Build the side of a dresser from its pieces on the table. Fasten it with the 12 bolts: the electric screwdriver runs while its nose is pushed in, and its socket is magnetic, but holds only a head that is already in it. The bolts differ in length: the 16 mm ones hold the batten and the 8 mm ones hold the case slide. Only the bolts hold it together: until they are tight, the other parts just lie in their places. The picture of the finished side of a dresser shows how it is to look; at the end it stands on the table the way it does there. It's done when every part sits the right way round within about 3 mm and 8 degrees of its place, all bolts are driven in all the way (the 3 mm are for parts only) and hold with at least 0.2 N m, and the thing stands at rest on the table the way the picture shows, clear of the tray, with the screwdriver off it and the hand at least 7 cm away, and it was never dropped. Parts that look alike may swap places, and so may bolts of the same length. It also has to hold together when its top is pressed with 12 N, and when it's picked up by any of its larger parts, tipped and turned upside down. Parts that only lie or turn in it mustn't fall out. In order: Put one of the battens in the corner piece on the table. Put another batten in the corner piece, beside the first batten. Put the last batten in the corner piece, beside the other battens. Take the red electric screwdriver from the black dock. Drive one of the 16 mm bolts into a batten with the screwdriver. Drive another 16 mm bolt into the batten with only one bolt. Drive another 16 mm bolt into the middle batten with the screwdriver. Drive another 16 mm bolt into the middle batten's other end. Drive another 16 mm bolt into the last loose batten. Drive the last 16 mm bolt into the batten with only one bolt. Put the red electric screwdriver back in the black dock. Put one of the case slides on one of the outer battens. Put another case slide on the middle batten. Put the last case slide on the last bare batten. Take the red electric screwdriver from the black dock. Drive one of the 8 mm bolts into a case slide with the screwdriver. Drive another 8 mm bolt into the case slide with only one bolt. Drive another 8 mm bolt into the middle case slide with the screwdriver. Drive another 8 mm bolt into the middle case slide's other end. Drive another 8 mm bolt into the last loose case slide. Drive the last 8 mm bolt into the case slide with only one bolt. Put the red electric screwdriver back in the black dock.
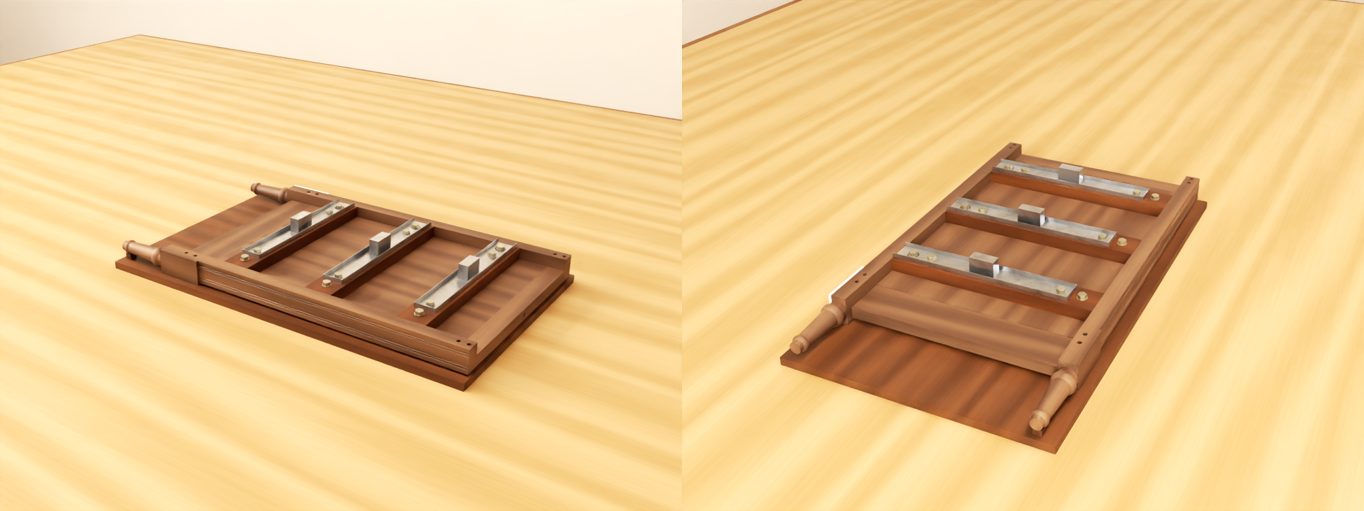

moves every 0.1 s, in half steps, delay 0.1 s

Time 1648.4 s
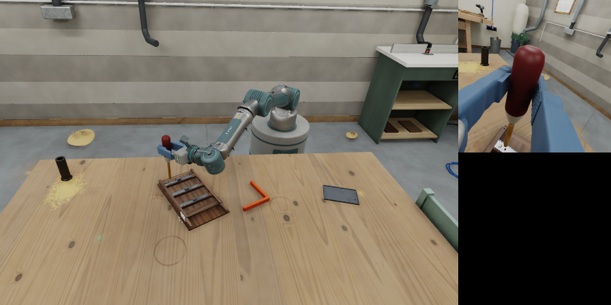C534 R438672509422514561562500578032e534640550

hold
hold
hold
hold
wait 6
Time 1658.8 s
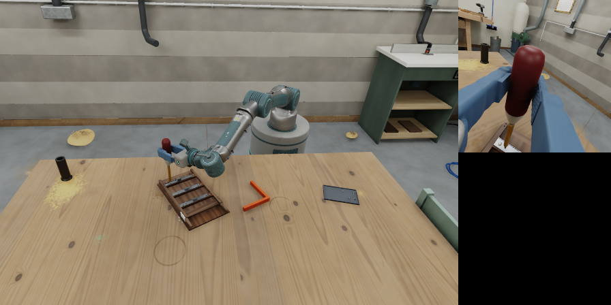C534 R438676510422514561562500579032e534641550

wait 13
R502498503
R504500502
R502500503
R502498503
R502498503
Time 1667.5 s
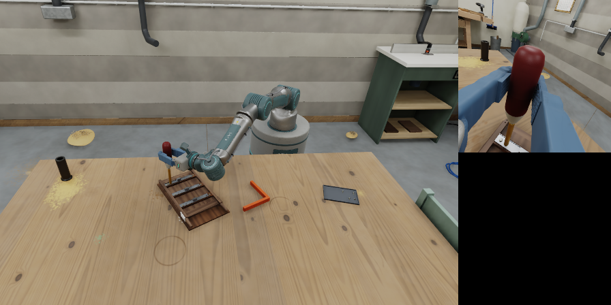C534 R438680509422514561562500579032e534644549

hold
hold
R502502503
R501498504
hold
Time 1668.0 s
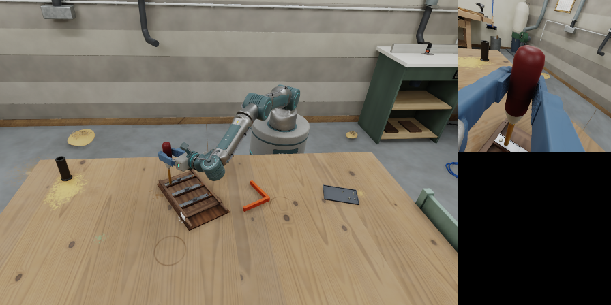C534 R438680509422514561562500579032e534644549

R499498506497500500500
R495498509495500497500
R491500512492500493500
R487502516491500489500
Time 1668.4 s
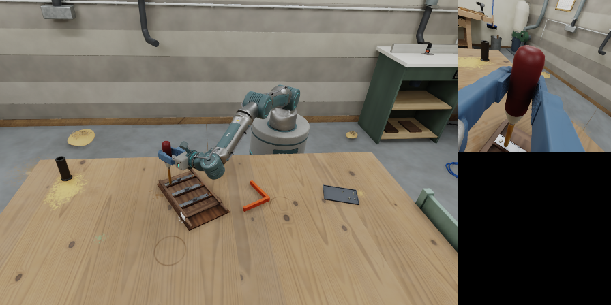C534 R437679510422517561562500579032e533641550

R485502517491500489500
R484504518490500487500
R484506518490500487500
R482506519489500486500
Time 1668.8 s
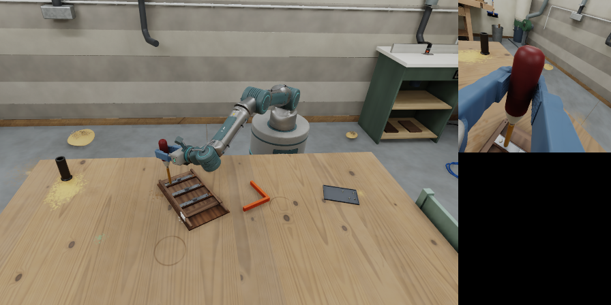C534 R433680513424528559562500579032e531637553

R482506519489500486500
R484506518489500486500
R487508515490500487500
R490506513490500490500
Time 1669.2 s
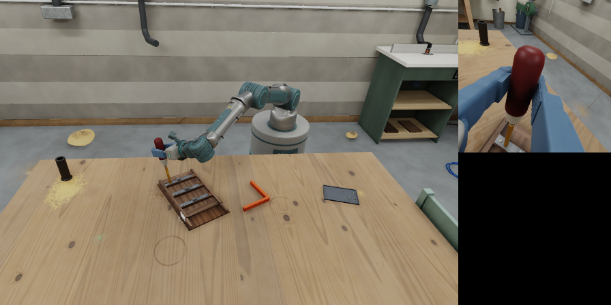C534 R430682516428540556562500579032e529634556

R490502510491500492500
R492498509494500492500
R495494507495500494500
R498486507495500497500
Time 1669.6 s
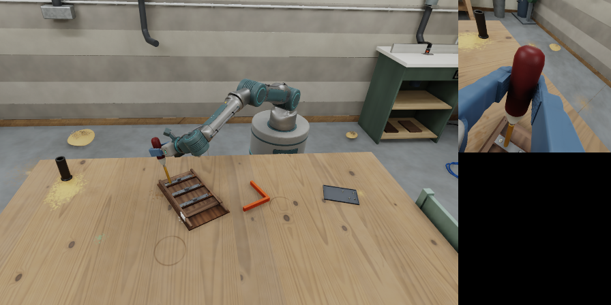C534 R427683518431549554562500579032e527632558

R498478507495500497500
R499482506
hold
hold
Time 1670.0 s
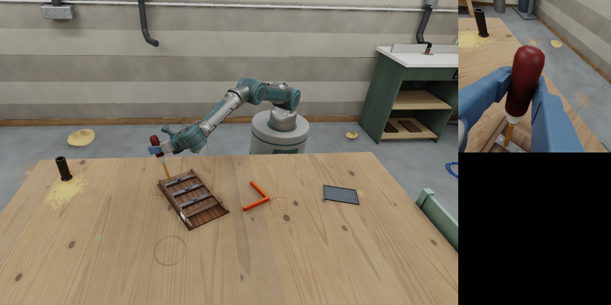C534 R426681519433552553562500579032e526631559

R502494503
hold
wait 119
R502494503
R501486504499500498500
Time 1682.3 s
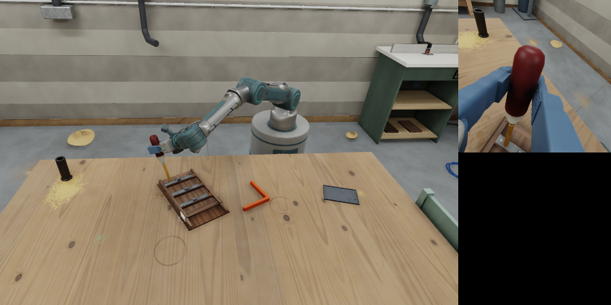C534 R426681519432551553562500579032e526630559

R502478506498502497500
R515478509492504496500
R531484514488506494500
R551494525481512492500
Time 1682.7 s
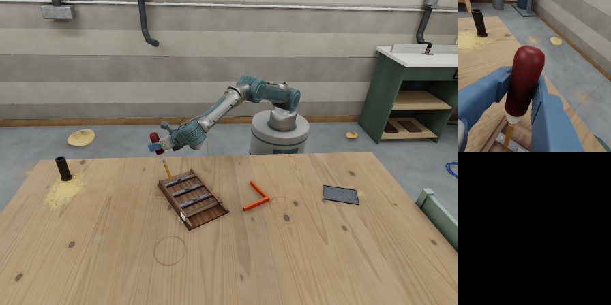C534 R429678520435555552564502577032e527626561

R568506538473520489500
R585514543468524485500
R598516540469528482500
R608518533473530482500
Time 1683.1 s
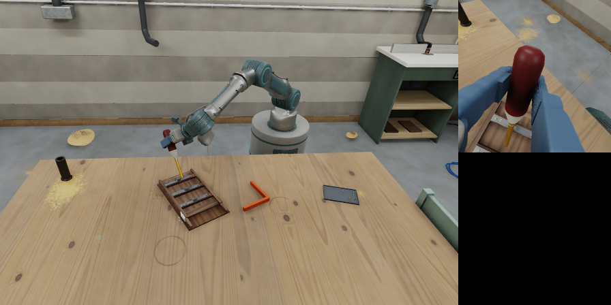C534 R442681527446569549574510567032e532613567

R611522529476530482500
R614518524479528481500
R614514520481528482500
R613510516485528483500
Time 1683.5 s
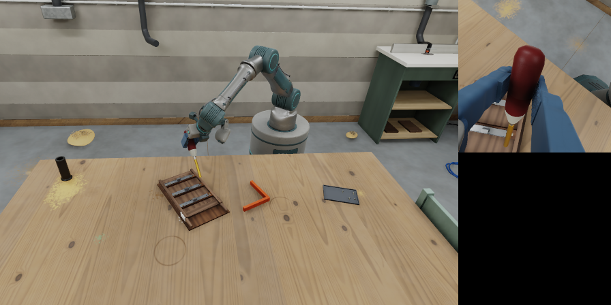C534 R465685532465582546587509549032e539600574

R613510512488528484500
R614508508490528484500
R616508505490528483500
R618506505491528484500
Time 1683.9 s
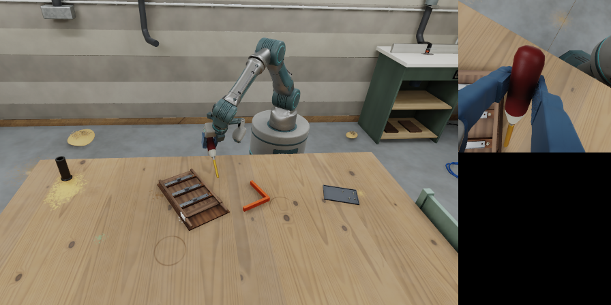C534 R491688534486589544596502528032e548592580

R618504504494528484500
R618500503497528485500
R616496499499528484500
R615494496500526484500
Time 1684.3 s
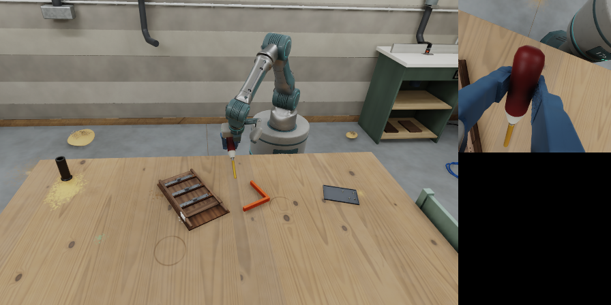C534 R515689535504590542599492508032e554588582

R612492492501526484500
R614492489502526484500
R615492486503526484500
R615490483506526485500
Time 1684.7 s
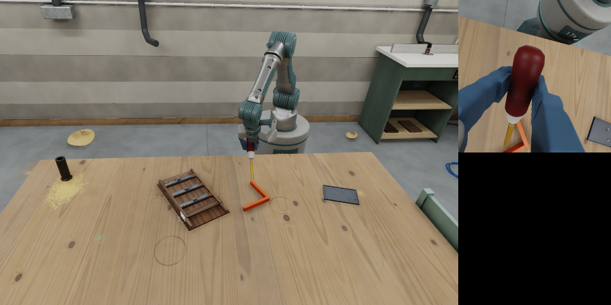C534 R539688533521589542598482490032e559586582

R617486482507528484500
R618482483508528483500
R616480482509526482500
R613480480510526483500
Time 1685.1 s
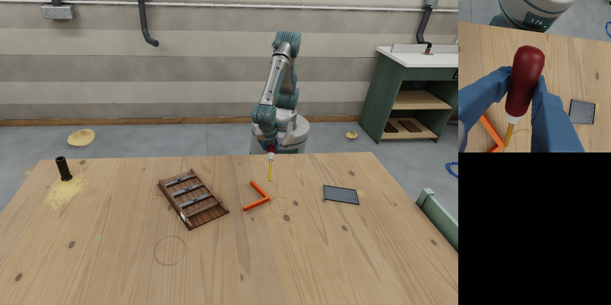C534 R563686529538583541591473470032e565585581

R612480474512526483500
R609476471514526484500
R609474467517524482500
R605472463518524483500
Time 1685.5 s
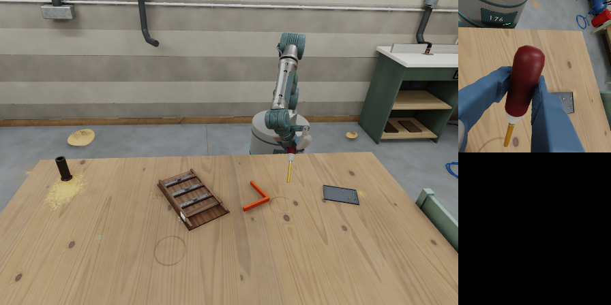C534 R583682524552575541582468453032e568586578

R606474462520526483500
R604474460522526483500
R603476460524524482500
R601476455527524482500
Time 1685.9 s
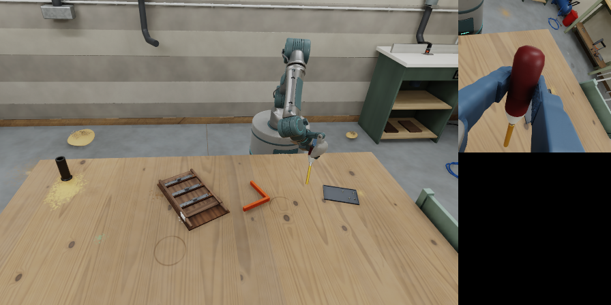C534 R604678516567561541569468435032e572590572

R602478451529524481500
R600482444531524480500
R596488439535524479500
R590494432541524478500
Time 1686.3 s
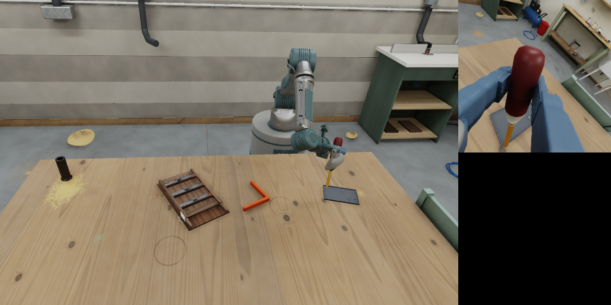C534 R627674504582540540551479417032e578601560

R581500429542522477500
R563508433538518479500
R547516446532516483500
R530522466520510490500
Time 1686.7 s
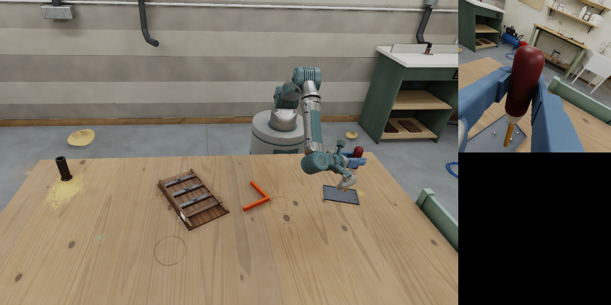C534 R641676490591517537538497408032e582616548

R520522485509506495500
R510514496503502497500
hold
hold
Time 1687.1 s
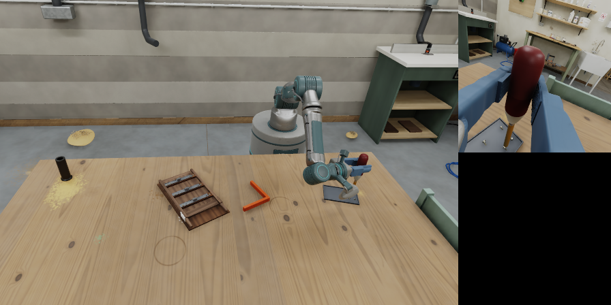C534 R644679487592513536536500407032e583620545

hold
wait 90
R500500504
R503508508501500503500
R503516508
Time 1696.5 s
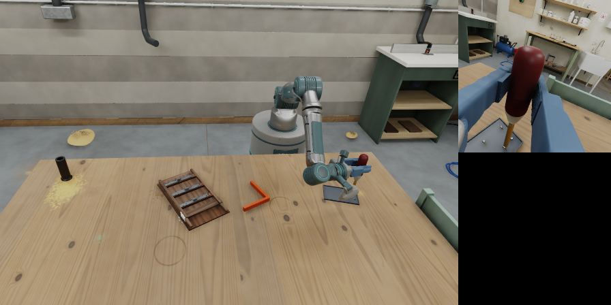C534 R643680488592513536536500407032e583621545

R502516505
R499510502
R499506502
hold
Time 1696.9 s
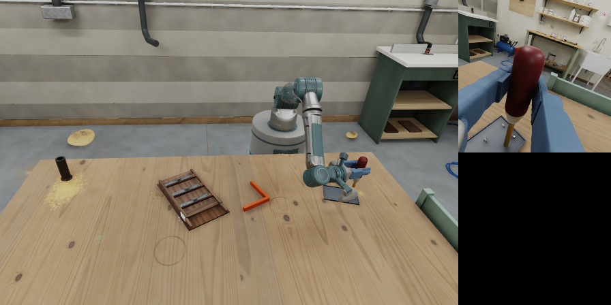C534 R644683488592513536536501407032e583622544

hold
R499500497500506500500
R497502490500514500500
R495500483500518500500
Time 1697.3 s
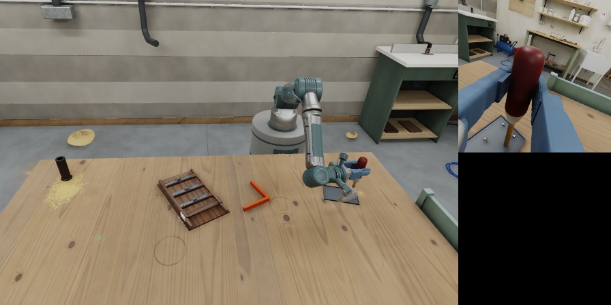C534 R644684488593513535535501406032e583622545

R495500482499516502500
R496500484498510501500
hold
hold
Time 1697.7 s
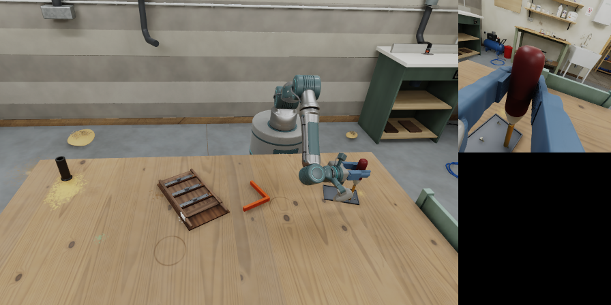C534 R643684484596513525525502403032e582620546

hold
R500496500
R500494500
R500490500
R501484502
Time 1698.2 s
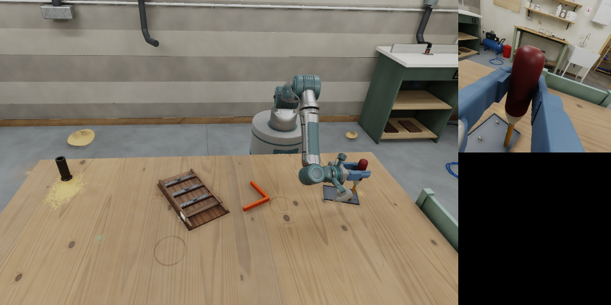C534 R643683484596514524524501403032e582620546

R502480507
R506478510497498503500
R513480515491496510500
R524482527485492517500
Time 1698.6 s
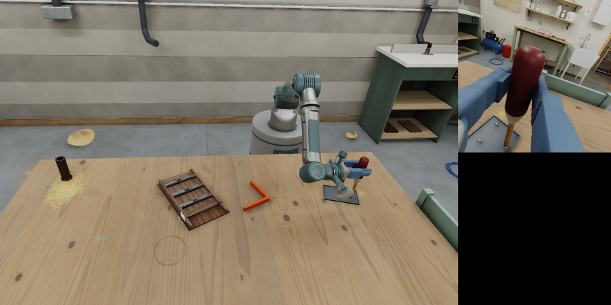C534 R644680485596515525525500403032e582616548

R532490542480488521500
R537498553471482527500
R535506560466476531500
R533512564464474533500
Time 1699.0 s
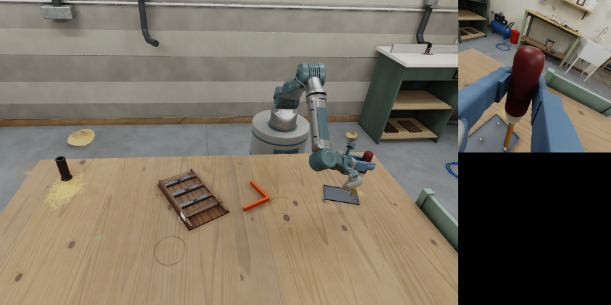C534 R650679493589536530536488407032e589605556

R525520566462472531500
R516530569463468528500
R506538569463466527500
R497546568462466525500
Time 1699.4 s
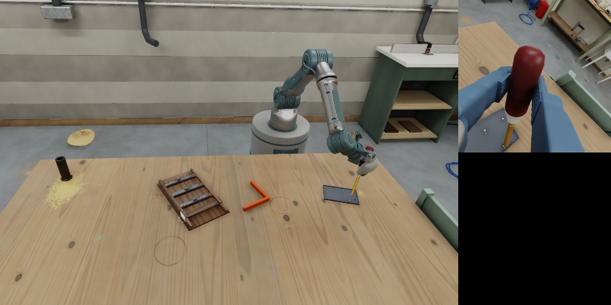C534 R655684506574559533555476420032e594597565

R489548564463466522500
R480552557466466521500
R475550546471468519500
R479542533477472513500
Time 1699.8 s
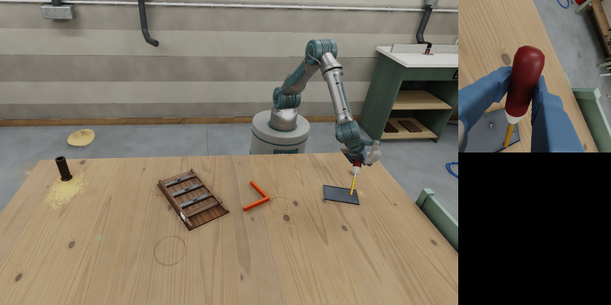C534 R653697520553580530579468448032e599589575

R482534523482480510500
R487526512489488506500
R493516507495494503500
R495506503
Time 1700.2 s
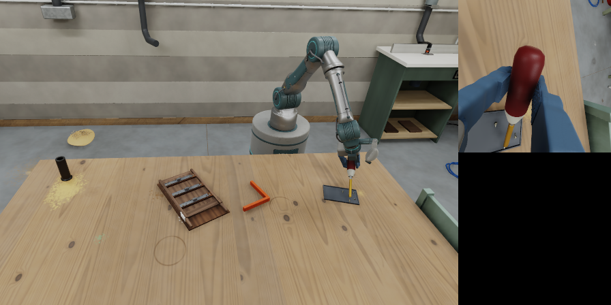C534 R650705524544586527587467462032e600588576

R497498502498498501500
hold
hold
hold
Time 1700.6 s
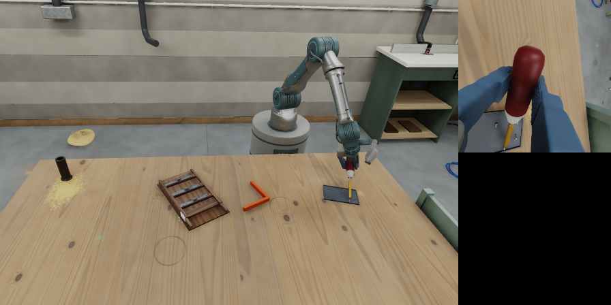C534 R650705524543586527587468463032e600588576

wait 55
R499502498499500503500
R499506496499500506500
R499506496
hold
